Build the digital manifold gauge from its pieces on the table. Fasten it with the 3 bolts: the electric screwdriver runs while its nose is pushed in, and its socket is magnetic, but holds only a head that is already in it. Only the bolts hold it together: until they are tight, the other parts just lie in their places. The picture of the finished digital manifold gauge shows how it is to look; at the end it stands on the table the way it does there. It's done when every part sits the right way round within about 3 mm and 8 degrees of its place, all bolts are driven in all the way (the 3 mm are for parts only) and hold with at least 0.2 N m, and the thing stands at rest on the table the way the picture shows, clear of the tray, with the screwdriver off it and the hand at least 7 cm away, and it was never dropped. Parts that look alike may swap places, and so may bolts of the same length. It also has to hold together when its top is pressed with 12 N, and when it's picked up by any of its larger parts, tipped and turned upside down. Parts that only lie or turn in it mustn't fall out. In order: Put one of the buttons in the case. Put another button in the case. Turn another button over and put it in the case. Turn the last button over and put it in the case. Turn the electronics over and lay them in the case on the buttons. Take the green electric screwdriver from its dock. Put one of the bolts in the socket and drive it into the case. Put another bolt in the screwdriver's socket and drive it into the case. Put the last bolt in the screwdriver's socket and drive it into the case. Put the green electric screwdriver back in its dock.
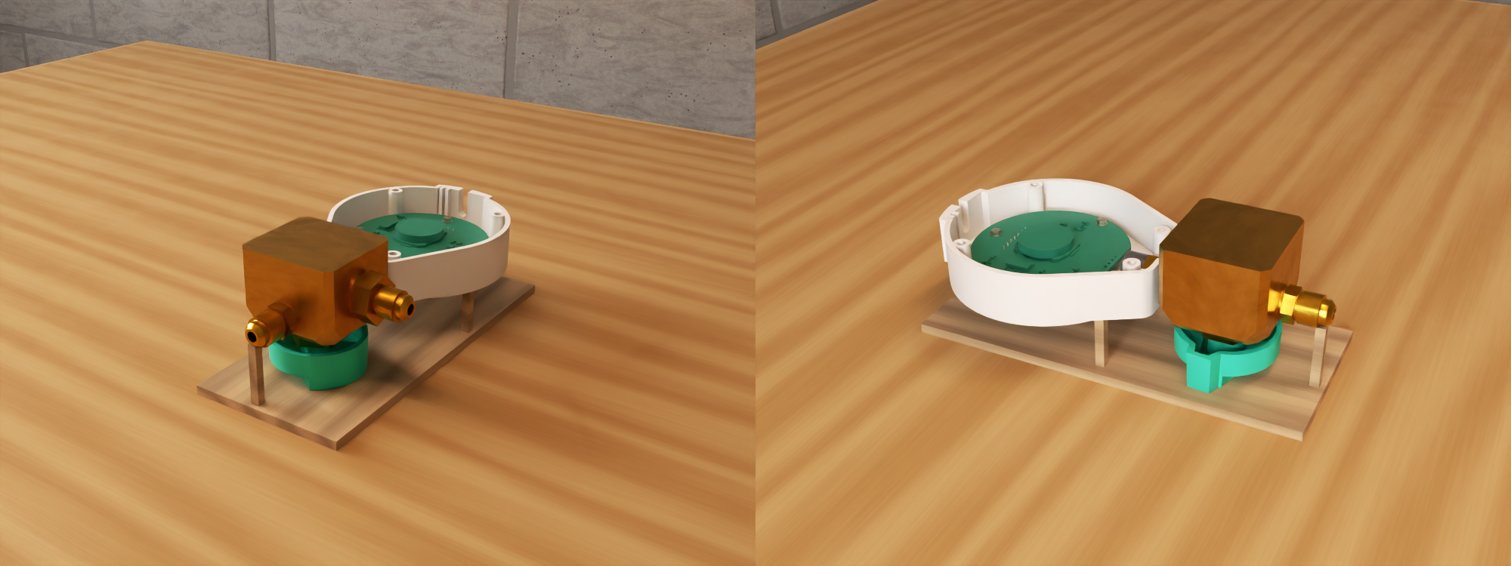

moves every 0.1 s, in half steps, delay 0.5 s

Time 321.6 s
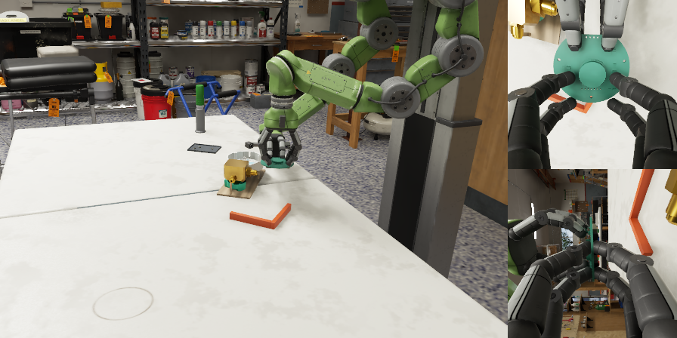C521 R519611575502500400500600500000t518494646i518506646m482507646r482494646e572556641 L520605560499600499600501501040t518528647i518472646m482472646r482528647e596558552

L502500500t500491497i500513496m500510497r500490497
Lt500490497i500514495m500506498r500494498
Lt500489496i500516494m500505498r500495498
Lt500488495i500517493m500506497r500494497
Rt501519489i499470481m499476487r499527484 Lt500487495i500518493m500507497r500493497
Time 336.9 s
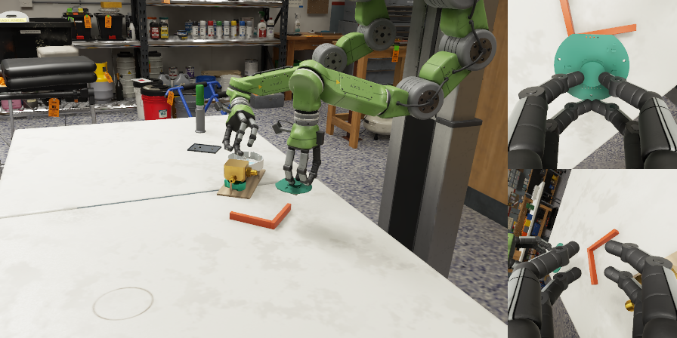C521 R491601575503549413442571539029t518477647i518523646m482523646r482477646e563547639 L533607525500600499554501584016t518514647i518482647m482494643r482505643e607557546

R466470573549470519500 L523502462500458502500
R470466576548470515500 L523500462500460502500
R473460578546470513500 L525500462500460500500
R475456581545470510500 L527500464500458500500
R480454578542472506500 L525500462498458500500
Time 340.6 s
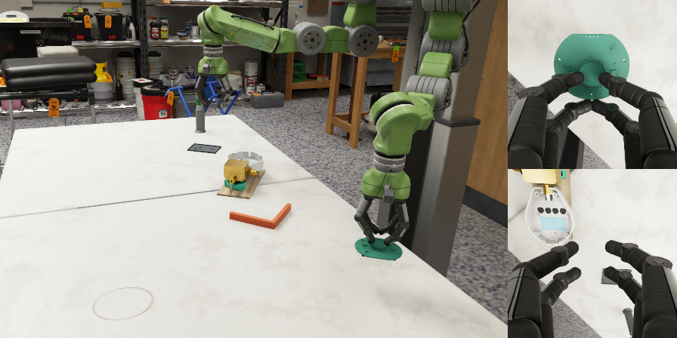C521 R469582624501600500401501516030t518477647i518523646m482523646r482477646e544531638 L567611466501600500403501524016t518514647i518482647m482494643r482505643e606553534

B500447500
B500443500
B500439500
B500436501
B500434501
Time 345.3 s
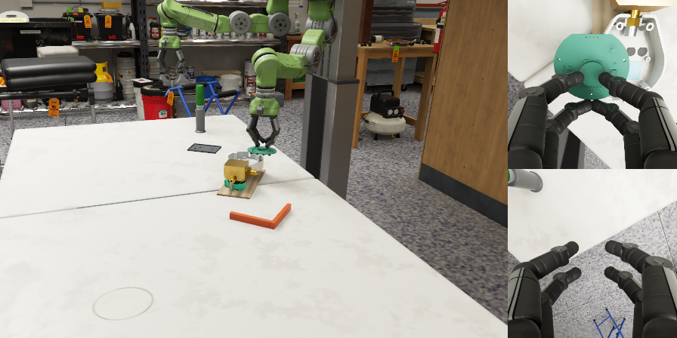C521 R412582773501600500401501515030t518477647i518523646m482523646r482477646e487531787 L511611613500600499403500524016t518514647i518482647m482494643r482505643e549553681

hold
hold
hold
hold
hold
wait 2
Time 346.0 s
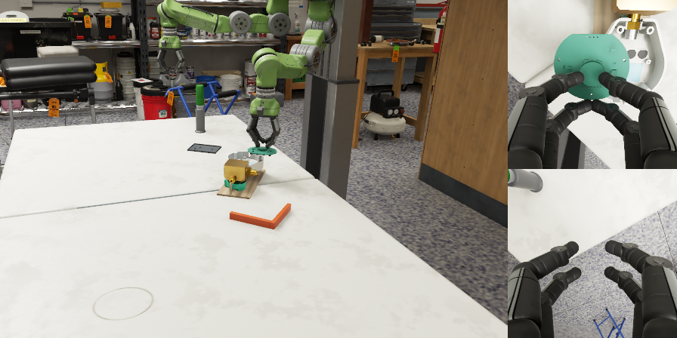C521 R412582773501600500401501515030t518477647i518523646m482523646r482477646e487531787 L511611612500600499403500524016t518514647i518482647m482494643r482505643e549553681

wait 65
L498500502
L486502508502500500500
L473504513502500498500
L465504514502502498500
L463504514502502498500
L465506514504500501500
L467506512504500501500
L472512511506500499500
L476518510507500497500
L486528508504500499500
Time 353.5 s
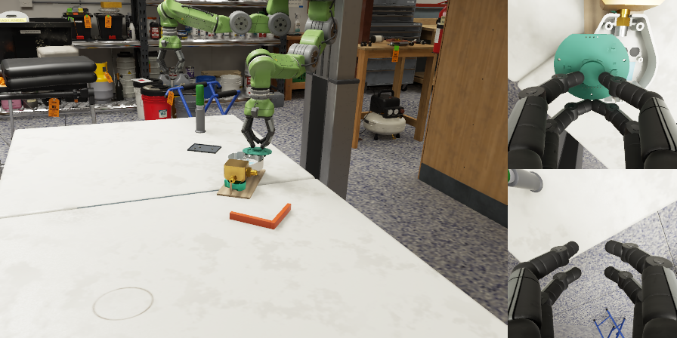C521 R412582773501600500401501515030t518477647i518523646m482523646r482477647e487531787 L506612614501600501403501525016t518514647i518482647m482494643r482505643e546552680

L497534506502500500500
L503530505
L504522503
L502510502
hold
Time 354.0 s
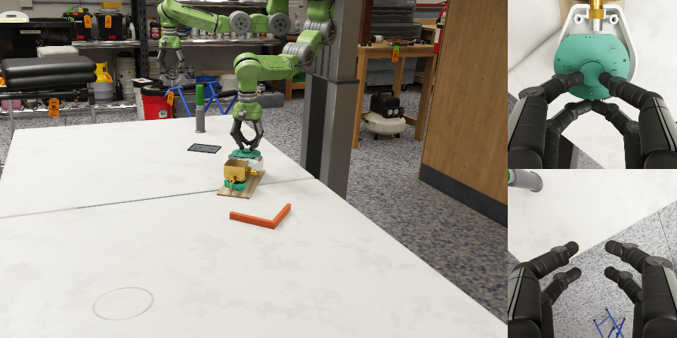C521 R412582773501600500401501515030t518477647i518523646m482523646r482477646e487531787 L497615618503600506403501525016t518514647i518482647m482494643r482505643e542551677

hold
hold
hold
hold
hold
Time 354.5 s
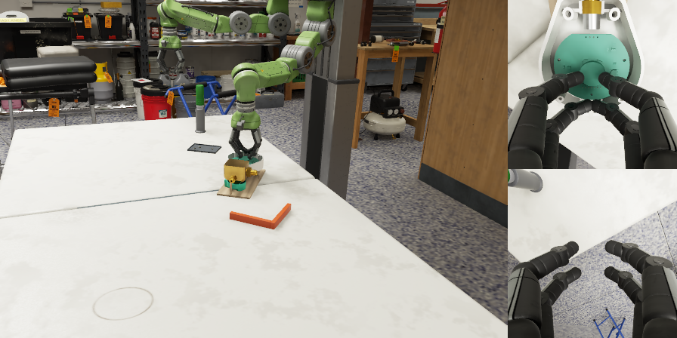C521 R412582773501600500401501515030t518477647i518523646m482523646r482477646e487531787 L497622618503600507403501525016t518514647i518482647m482494643r482505643e541553676

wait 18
L504500503
L506502503502502500500
L506502503
L504502503
hold
hold
hold
hold
hold
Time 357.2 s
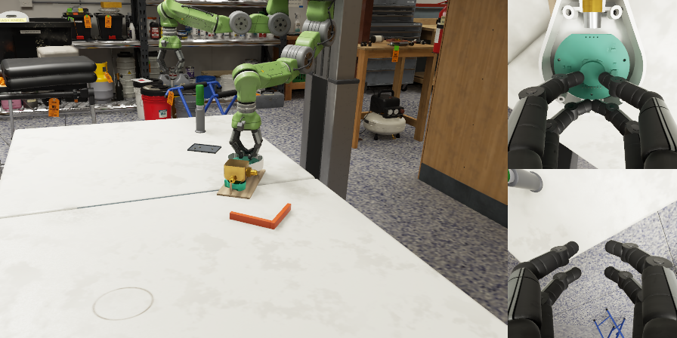C521 R412582773501600500401501515030t518477647i518523646m482523646r482477646e487531787 L497623619503600507403501526016t518514647i518482647m482494643r482505643e542553676

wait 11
Li500524489m500511494r500488494
Lt500489495i500518493m500505498r500495498
Lt500499499i500505498m500493502r500507502
Lt500504500i500500499m500488504r500512504
Li500499500r500512503
Lt500503500r500508502
Lt500502500m500496500r500504500
L502498502i500499500m500498500r500502500
L502492502
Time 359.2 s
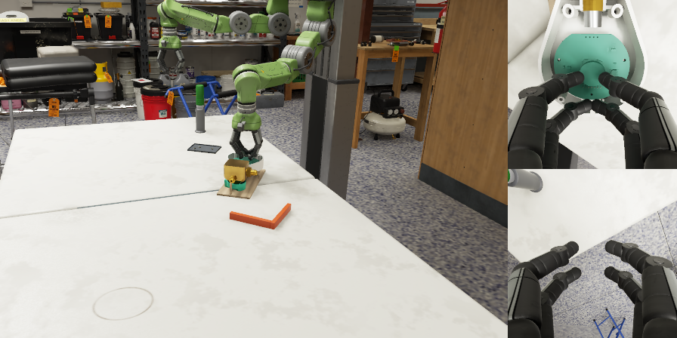C521 R412582773501600500401501515030t518477647i518523646m482523646r482477646e487531787 L498623619503600507403501526016t518515647i518482647m482493643r482506643e542553676

L502480502
L500468500
L499462494
L498460487500500498500t500505500i500495500m500495500r500505500
L497464485t500509500i500491500m500491500r500509500
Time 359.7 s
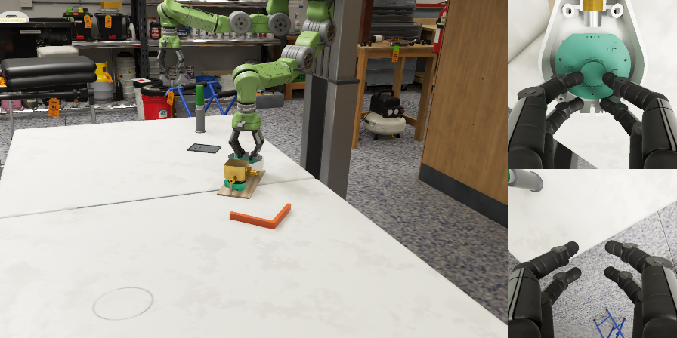C521 R412582773501600500401501515030t518477647i518523646m482523646r482477646e487531787 L498623619503600507403501526021t518519646i518482647m482482646r482518646e542553676

L498472489
L501484494
hold
Li500499500m500499500r500501500
hold
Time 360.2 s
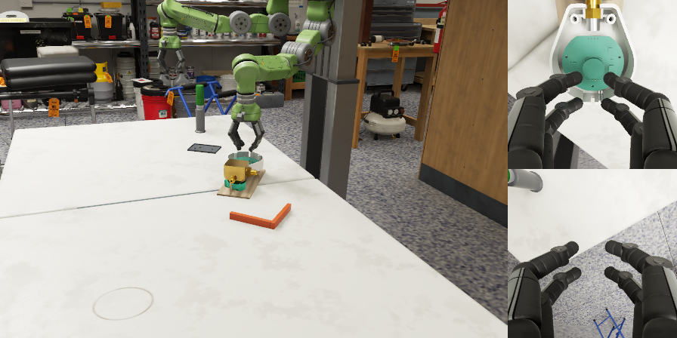C521 R412582773501600500401501515030t518477647i518523646m482523646r482477646e487531787 L497615617503600507403501526024t518520646i518481646m482480647r482519646e541550675

hold
hold
hold
hold
hold
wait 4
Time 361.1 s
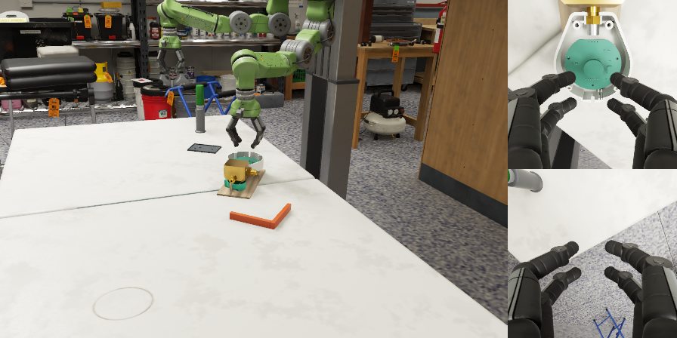C521 R412582773501600500401501515030t518477647i518523646m482523646r482477646e487531787 L497612616504600507403502526040t518528646i518472647m482472647r482528646e540548674

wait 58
Lt500501500i500498500m500498500r500502500
L493494517500504502500t500507500i500493500m500493500r500507500
L482486541500510502500t500512500i500488500m500488500r500512500
L473480568500520502500t500513500i500487500m500487500r500513500e505508540
L464476587500526502500
L460474598500532502500
L457472600502534502500
L458472598502536502500
L458470596501540504500r500501500
L460468596501542504500e503496527
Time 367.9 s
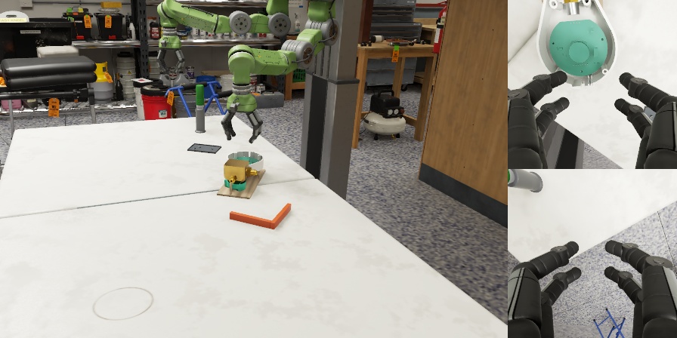C521 R412583773501600500401501515030t518477647i518523646m482523646r482477646e487531787 L492609626503600506407501536064t518541647i518460647m482460647r482539647e541549679

L461464599502542502500
L460464598502544502500e496478520
L458468598502546502500
L458470596502546502500
L460472596501548504500
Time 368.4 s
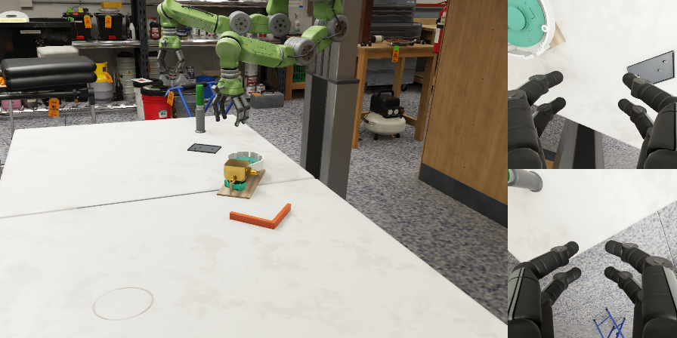C521 R412583773501600500401501515030t518477647i518523646m482523646r482477647e487531787 L481601652502600504424499565069t518543647i518458647m482458647r482542646e544548691

L460468594501548504500
L460468594502550502500
L458470594502550502500e463492515
L458472596502552502500
L460474598502554502500
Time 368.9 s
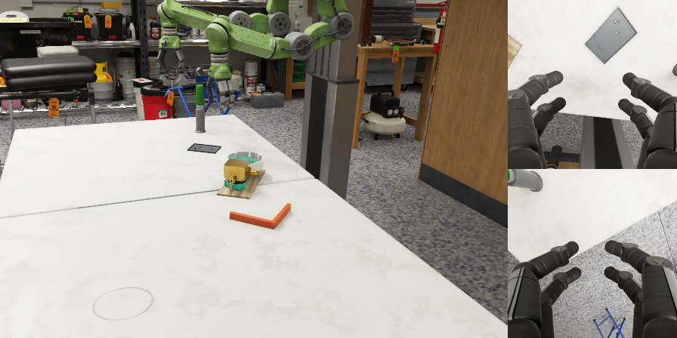C521 R412583773501600500401501515030t518477647i518523646m482523646r482477646e487531787 L471593678502600503456498590069t518543647i518458647m482458647r482543646e544544696

L460472596499554504500
L462474597499554504500
L461476599500556502500e449492533
L462482597500556502500
L463488593500554502500
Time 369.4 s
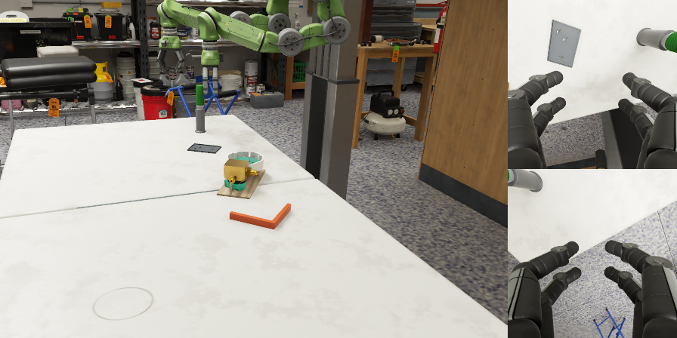C521 R412583773501600500401501515030t518477647i518523646m482523646r482477646e487531787 L461586701501600502496498600069t518543647i518458647m482458647r482543646e536541701

L473502570502542502500
L486522540502526502500
L497524514
L502510502
L504500499502500502500
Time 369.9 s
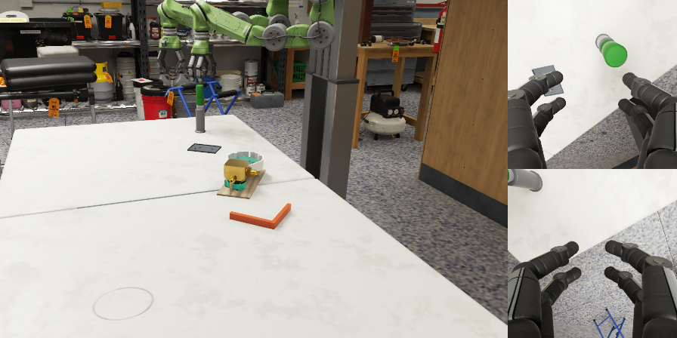C521 R412583773501600500401501515030t518477647i518523646m482523646r482477647e487532787 L450580730500600500550500586069t518543647i518458647m482458647r482543646e524538710

hold
hold
hold
hold
L502498498
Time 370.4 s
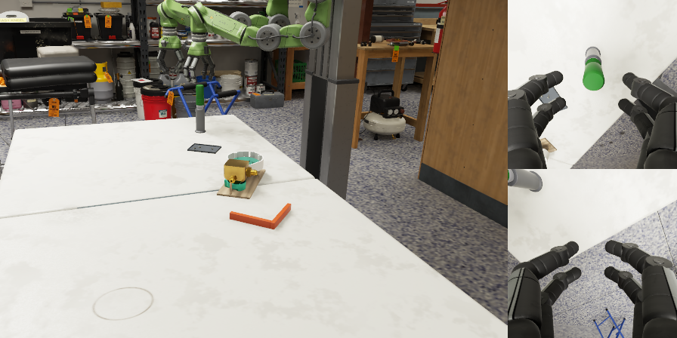C521 R412583773501600500401501515030t518477647i518523646m482523646r482477646e487532787 L447583738500600500564500577069t518543647i518458647m482458647r482543646e519539715

hold
hold
hold
hold
hold
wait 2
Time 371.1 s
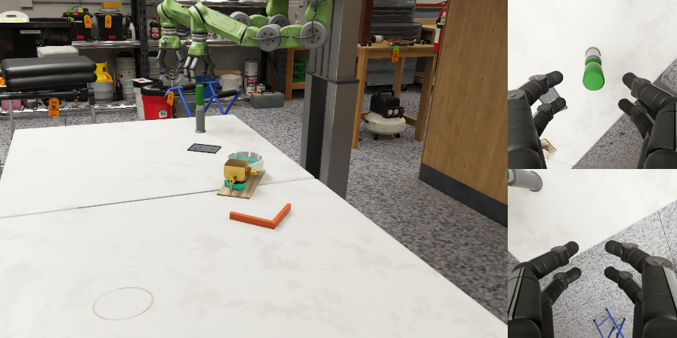C521 R412583773501600499401501515030t518477647i518523646m482523646r482477647e487532787 L447583738499600500564500577069t518543647i518458647m482458647r482543646e519539715

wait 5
L502508500
L504528501
L506548501
L504556501
L502558498t500495500i500505500m500505500r500495500
L503560496
L503558496t500495500i500505500m500505500r500495500
L502552498t500497500i500504500m500504500r500496500
L502540498t500489498i500516497m500516497r500484497
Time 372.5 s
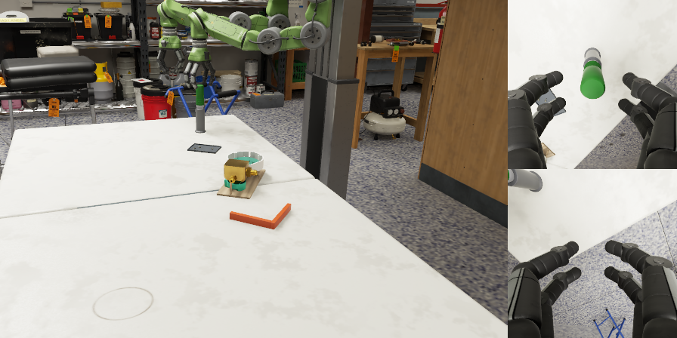C521 R412583773501600499401501515030t518477647i518523646m482523646r482477646e487532787 L447591738500600500564500577069t518543647i518458647m482458647r482543646e520542715

Lt500481495i500527493m500527493r500472493
L502504498t500501500i500498500m500498500r500502500
hold
Li500484504r500516504
Lt500499501i500501501m500500501r500499501
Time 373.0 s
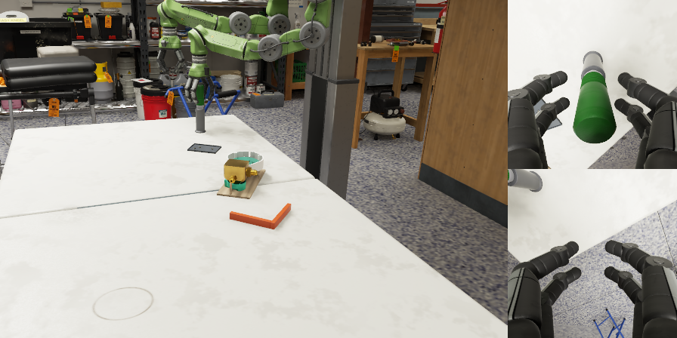C521 R412583773501600499401501515030t518477647i518523646m482523646r482477646e487532787 L447606738500600500564500577057t518537647i518464647m482464647r482537646e521548714

Li500504501r500496501
Lt500496500i500505500r500495500
Lt500495500i500505500m500504500r500495500
Lt500495500i500505500m500504500r500495500
Lt500495500i500505500m500504500r500495500
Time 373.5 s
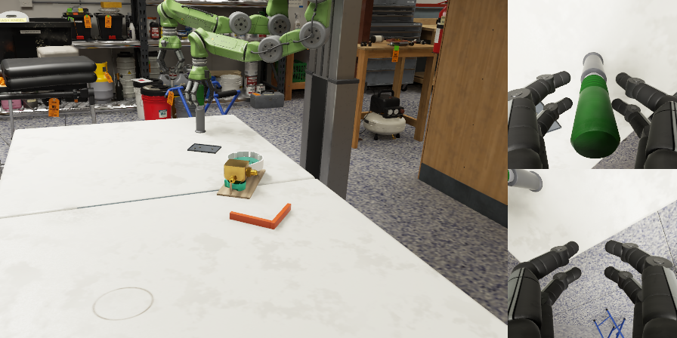C521 R412583773501600499401501515030t518477647i518523646m482523646r482477646e487532787 L447608738499600500564500577053t518535646i518466646m482466646r482534646e521549714

Lt500495500i500505500m500504500r500495500
Lt500495500i500505500m500504500r500495500
Lt500495500i500505500m500504500r500495500
Lt500495500i500505500m500504500r500495500
Lt500495500i500505500m500504500r500495500
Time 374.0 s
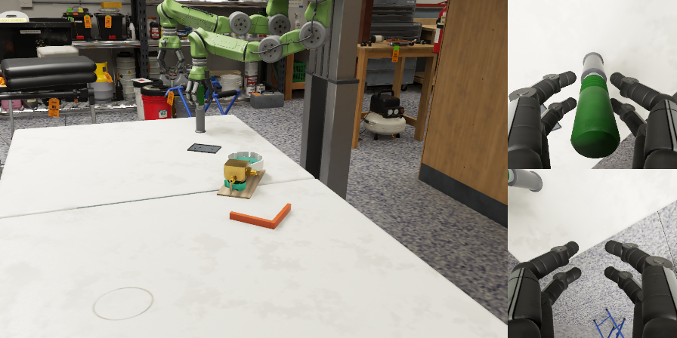C521 R412583773501600499401501515030t518477647i518523646m482523646r482477646e487532787 L447608738499600500564500577038t518527646i518474647m482473646r482526647e521549714

Lt500495500i500505500m500504500r500495500
Lt500501500i500505500m500504500r500495500
L502498498i500505500m500504500r500495500
Li500501500m500504501r500495500
Lm500504501r500495500
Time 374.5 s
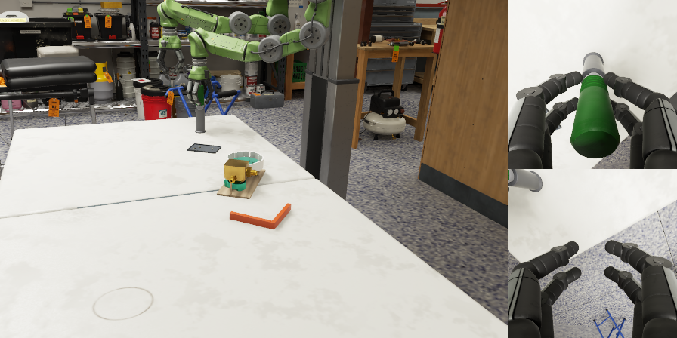C521 R412583773501600499401501515030t518477647i518523646m482523646r482477646e487532787 L447608738499600500564500577023t518520647i518481647m482479646r482519647e521549714

Lm500505500r500494500
Lm500506499r500494499
Lm500506499r500493499
Lm500505500r500493499
Lt500499500i500503499m500501500r500497499
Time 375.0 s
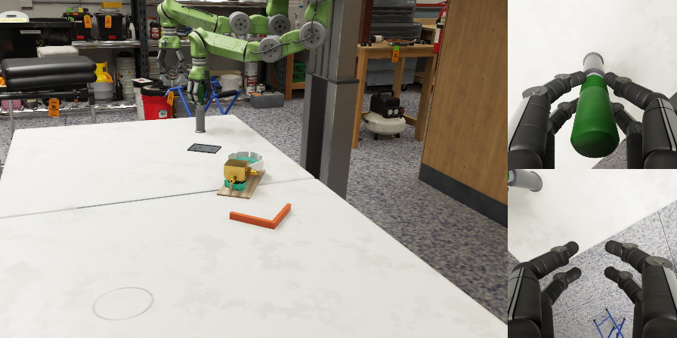C521 R412583773501600499401501515030t518477647i518523646m482523646r482477646e487532787 L447607738499600500564500577020t518520647i518485647m482484647r482513647e521549714

Lt500492497i500513495m500510495r500487494
L502498498t500484494i500524489m500520489r500477487
Lt500480491i500531484m500527484r500470481
Lm500522487r500472483
Lm500521488
Li500528485
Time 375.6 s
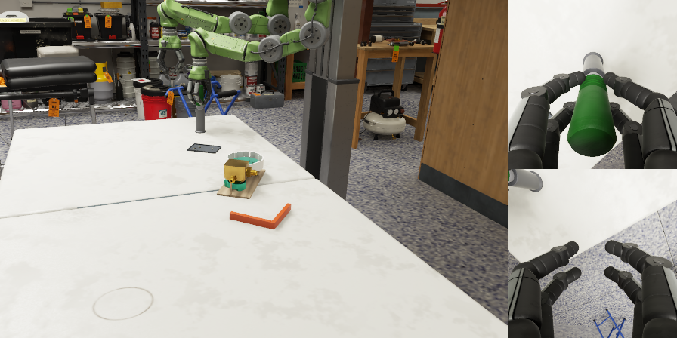C521 R412583773501600499401501515030t518477647i518523646m482523646r482477646e487532787 L447607738499600500564500577021t518520647i518484647m482490647r482510648e521549714

L502494500m500520489
L502482500
L502466500
L502452500
L502446500
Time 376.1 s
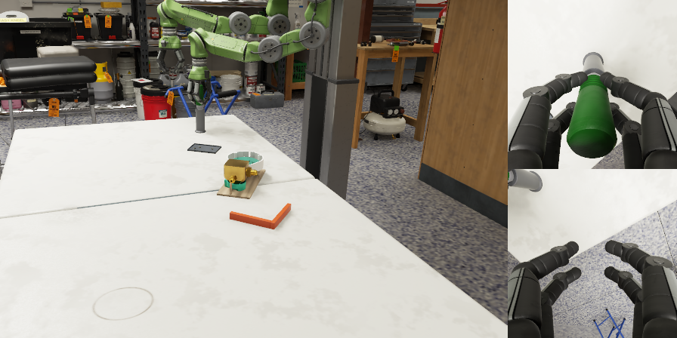C521 R412583773501600499401501515030t518477647i518523646m482523646r482477646e487532787 L447608738499600500564500577013t519516645i518487646m482496644r482507646e521549714

L502444502i500529484e489482504
L502444500
L502442500m500519489
L502442498
L500442500
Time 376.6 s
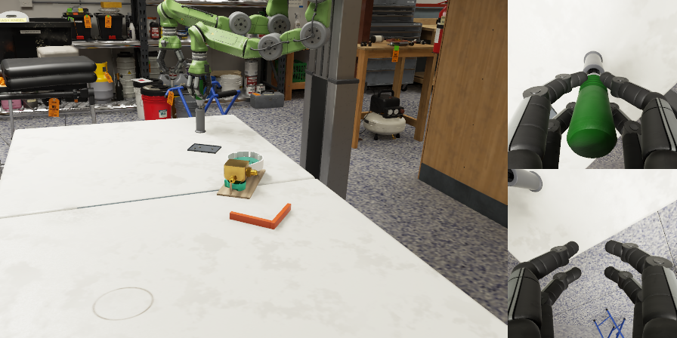C521 R412583773501600499401501515030t518477647i518523646m482523646r482477646e487532787 L447600738499600500564500577013t519516645i518487646m482496644r482507646e521547714

L500444500
L502460500m500519490
hold
L502494498
hold
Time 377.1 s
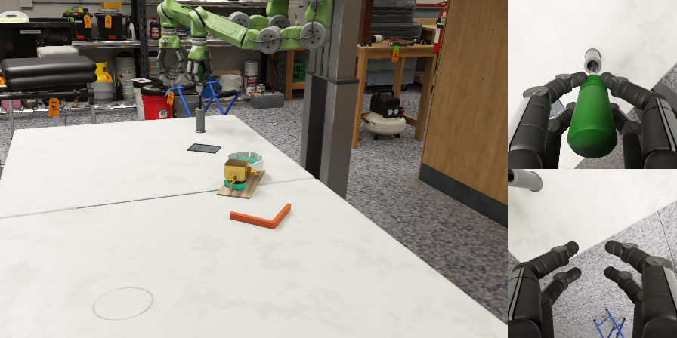C521 R412583773501600499401501515030t518477647i518523646m482523646r482477646e487532787 L446586739499600500564500577013t519516645i518487646m482496644r482507646e520541715

hold
hold
hold
hold
hold
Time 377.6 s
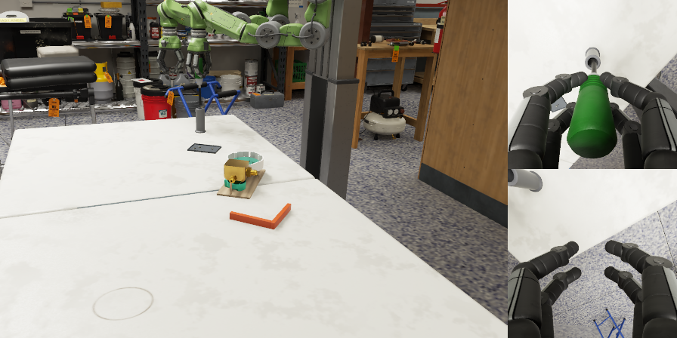C521 R412583773501600499401501515030t518477647i518523646m482523646r482477646e487532787 L446580739499600500564500577013t519516645i518487646m482495644r482507646e518536715

Lm501518490r501473484
Lm501518490r501473484
Li501529483m501518490r501473484
Li501529483m501518490r501473484
Li501529483m501518490r501473484
Lm501518490r501473484
Lr501473484
Li501529484m501518491
Li501529484m501518491
Li501529483m501518490r501473484
Li501529483m501518490r501473484
Li501529483m501518490r501473484
Lt499483492i501529483m501517491r501473484
Li501529483m501517491r501473484
Li501529483m501517491r501473484
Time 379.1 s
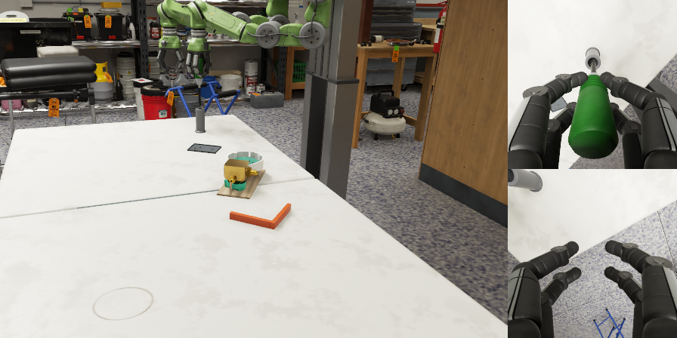C521 R412583773501600499401501515030t518477647i518523646m482523646r482477647e487532787 L446580739499600500564500577013t519516645i518487646m482495644r482507646e518536715

Li501529483m501517491r501474484
Li501529483m501517491r501474484
Li501529483m501517491r501474484
Li501530483m501517491r501474484
Li501530483m501517491r501474484
Li501530483m501517491r501474484
Li501530483m501517491r501474484
Li501530483m501517491r501474484
Li501530483m501517491r501474484
Li501530483m501517492r501474485
Li501530483m501517492r501474485
Li501530483m501517492r501474485
Li501530483m501517491r501474484
Li501530483m501517491r501473484
Li501530483m501517491r501473484
Li501530483m501517491r501473484
Li501530483m501517491r501473484
Li501530482m501517491r501474484
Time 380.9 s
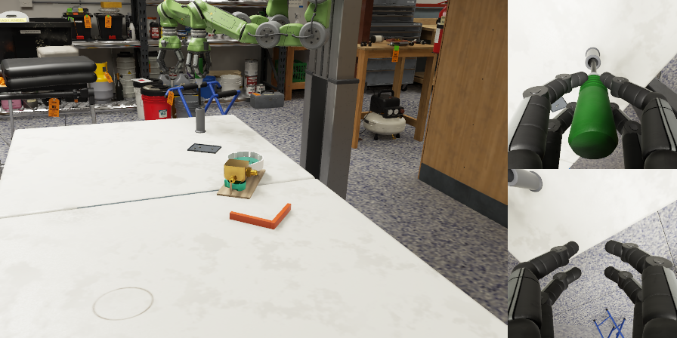C521 R412583773501600499401501515030t518477647i518523646m482523646r482477646e487532787 L446580739499600500564500577013t519516645i518487646m482495645r482507646e518536715

Li501530482m501517491r501474484
Li501530482m501516491r501474484
Li501530483m501516492r501473485
Li501530483m502516492r501473485
Li501530483m502516492r501473485
Li501530483m502516492r501473484
Li501530483m502517492r501473484
Li501530483m502517492r502473484
Li501530483m502517492r502473484
Li501530483m502517491r502473484
Li502530483m502517491r502473484
Li502530483m502517491r502473484
Li502530483m502516492r502473484
Li502530483m502516492r502473484
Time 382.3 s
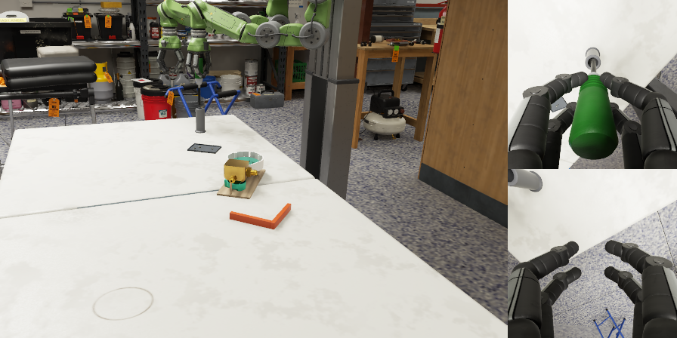C521 R412583773501600499401501515030t518477647i518523646m482523646r482477646e487532787 L446580739499600500564500577013t519516645i518487646m482495645r482507646e518536715

Li502530483m502516492r502473484
Li502530483m502516492r502473484
Li502530483m502516492r502473484
Li502530483m502516492r502473484
Li502530483m502516492r502473484
Li502530483m502516492r502473484
Li502530483m502516492r502473484
Li502530483m502516492r502473484
Li502530483m502516492r502473484
Li502530483m502516492r502473484
Li502530483m502516492r502473484
Li502530483m502516492r502473484
Li502530483m502516492r502473484
Li502530483m502516492r502473484
Li502530483m502516492r502473484
Li502530483m502516492r502473484
Li502530483m502516492r502473484
Li502530483m502516492r502473484
Li502530483m502516492r502473484
Li502530482m502516492r502473483
Li502530482m502516492r502473483
Li502530482m502516492r502473483
Li502530482m502516492r502473483
Li502530482m502516492r502473483
Li502530482m502516492r502473483
Li502530482m502516492r502473483
Li502530482m502516492r502473483
Li502530482m502516492r502473483
Li502530482m502516492r502473483
Li502530482m502516492r502473483
Li502530482m502516492r502473483
Li502530482m502516492r502473483
Li502530482m502516492r502473483
Li502530482m502516492r502473483
Li502530482m502516492r502473483
Li502530482m502516492r502473483
Li502530482m502516492r502473483
Li502530482m502516492r502473483
Li502530482m502515492r502473483
Li502530482m502515492r502473483
Li502530482m502515492r502473483
Li502530482m502515492r502473483
Li502530482m502515492r502473483
Li502530482m503515493r502473484
Li502530482m503515493r502473484
Li502530482m503515493r502473484
Li502530482m503516492r502473483
Li502530482m503516492r502473483
Li502530482m503516492r502473483
Li502530482m503515493r502473484
Li502530482m503515493r502473484
Lt499483492i502530482m503515493r502473484
Li502530482m503516492r502473483
Li502530482m503516492r502473483
Li502530482m503516493r502473484
Li502530482m503515493r502473484
Li502530482m503515493r502473484
Li502530482m503516492r502473483
Li502530482m503516492r503473483
Li502530482m503516492r503473483
Li502530482m503516493r503473484
Li502530482m503515493r503473484
Li502530482m503515492r503473483
Li502530482m503516492r503473483
Li502530482m503516492r503473483
Li502530482m503515493r503473484
Li502530482m503515493r503473484
Li502530482m503515493r503473484
Li502531482m503515493r503473484
Li502531482m503515493r503473484
Li502531482m503515493r503473484
Li502530482m503515493r503473484
Li502531482m503515493r503473484
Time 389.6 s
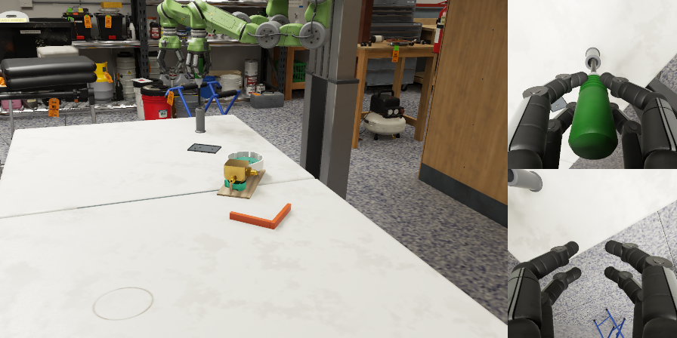C521 R412583773501600499401501515030t518477647i518523646m482523646r482477646e487532787 L446580739499600500564500577013t519516645i518487646m482495645r482507646e518536715

Li502531482m503515493r503473484
Li502531482m503515493r503473484
Li502531482m503515493r503473484
Li503531482m503515493r503473484
Li503531482m503515493r503473484
Li503531482m503515493r503473484
Li503531482m503515493r503473484
Li503531482m503515493r503473484
Li503531482m503515493r503473484
Li503531482m503515493r503473484
Li503531482m503515493r503473484
Li503531482m503515493r503473484
Li503531482m503515493r503473484
Li503531482m503515493r503473484
Li503531482m503515493r503473484
Li503531482m503515493r503473484
Li503531482m503515493r503473484
Li503531482m503515493r503473484
Li503531482m503515493r503473484
Li503531482m503515493r503473484
Li503531482m503515493r503473484
Li503531482m503515493r503473484
Li503531482m503515493r503473484
Li503531482m503515493r503473484
Li503531482m503515493r503473484
Li503531482m503515493r503473484
Li503531482m503515493r503473484
Li503531482m503515493r503473484
Li503531482m503515493r503473484
Li503531482m503515493r503473484
Li503531482m503515493r503473484
Li503531482m503515493r503473484
Li503531482m503515493r503473484
Li503531482m503515493r503473484
Li503531482m503515493r503473484
Li503531482m503515493r503473484
Li503531481m503515492r503473483
Li503531481m503515492r503473483
Li503531482m503515493r503473484
Li503531482m503515493r503473484
Li503531482m503515493r503473484
Li503531482m503515493r503473484
Li503531482m503515493r503473484
Li503531482m503515493r503473484
Li503531481m503515492r503473483
Li503531481m503515492r503473483
Li503531482m503515493r503473484
Li503531482m503515493r503473484
Li503531481m503515493r503473483
Li503531481m503515492r503473483
Li503531482m503515493r503473484
Li503531482m503515493r503473484
Rt500499500i500502500m500502500r500498500 Li503531481m503515493r503473483
R512508492t500493500i500507500m500507500r500493500 L503484492i503531481m503515492r503473483
R522522482t500488500i500512500m500513500r500487500 L501470484i503531481m503515492r503473483
R534536470t500484500i500516500m500516500r500483500 L498466457i503531482m503515493r503473484
R542544461t500483500i500518500m500518500r500482500 L495474426t499482492i503531481m503515493r503473483
R549552454t500487500i500514500m500514500r500486500 L495490408500500502500i503531481m503515493r503473483
R550556450i500509500 L495504406i503531481m503515492r503473483
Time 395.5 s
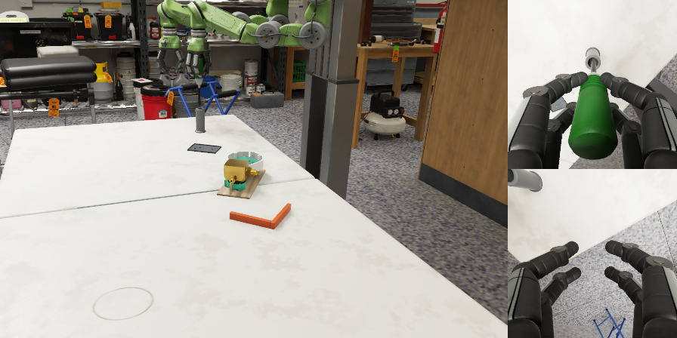C521 R412583773501600499401501515032t518476647i518524646m482524646r482476647e487532787 L446579739499600500564500577013t519516645i518487646m482495645r482506646e518536715

R551558453 L495512406502500502500i503531481m503515492r503473483
R551558455500502500500 L495514408i503531482m503515493r503473484
R546552462 L495514416500500502500i503531482m503515493r503473484
R539544466 L497506428i503531481m503515493r503473484
R526528480 L500502453i503531481m503515492r503473483
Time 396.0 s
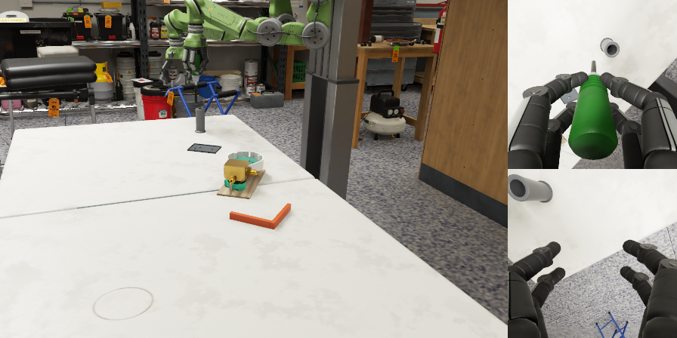C521 R421594764501600500401501515075t518454647i518545647m482546647r482454647e494537785 L444574722499600500564501577013t518516645i518487646m482495645r482506646e518533710

L501498482i503531481m503515492r503473483
Li503531481m503515492r503473483
R502498500 Li503531481m503515493r503474484
Li503531481m503515493r503474484
Li503531481m503515493r503474484
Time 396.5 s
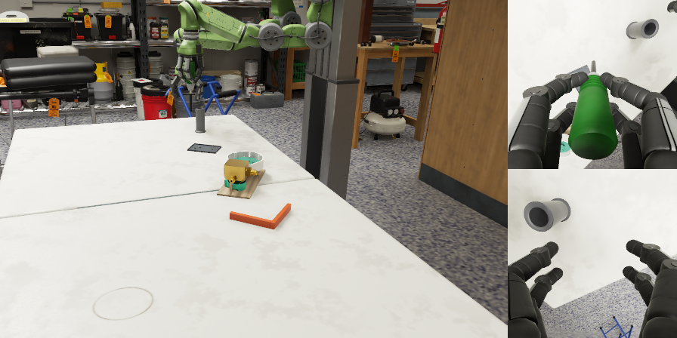C521 R432608753501600500401501516079t518453647i518548647m482548647r482452647e502544784 L442578701498600502564500577013t518516645i518487646m482495645r482506646e518536701

Li503531481m503515493r503473484 B500504500
Li503531481m503515493r503473484 B500513500
Li503531481m503516493r503474484 B500524500
Li503531481m503516492r503474483 B500535500
Li503531481m503516493r503474484 B501545499
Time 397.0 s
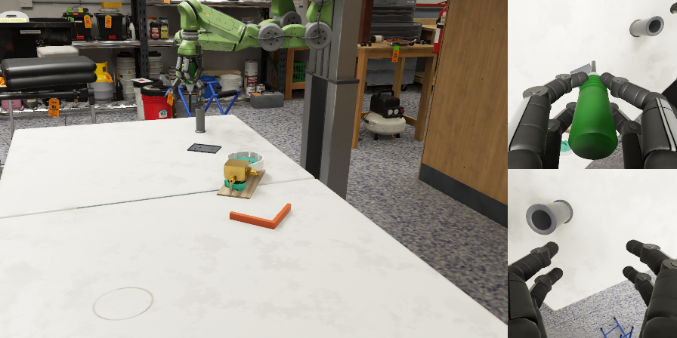C521 R432609753501600500401501516079t518453647i518548647m482548647r482452647e503544784 L442578700497600501564501577013t518516645i518487646m482495645r482506646e518537701

Li503531481m503515492r503473483 B501552499
Li503531481m503515492r503474483 B500557500
Li503531481m503516492r503474483 B500561500
Li503531481m503515493r503474484 B501563499
Li503531481m503515493r503474484 B501563499
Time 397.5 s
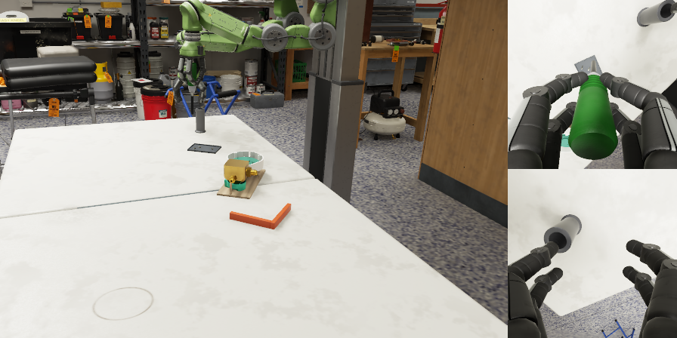C521 R436609742502600499401502516079t518453647i518548647m482548647r482452647e506544775 L445578690497600501564501577013t518516645i518487646m482495645r482506646e522537692

Li503531481m503515493r503474484 B500560500
Li503531481m503515493r503474484 B500556500
Li503531481m503516493r503474484 B500550499
Li503531481m503516493r503474484 B500542499
Li503531481m503516493r503474484 B500533500
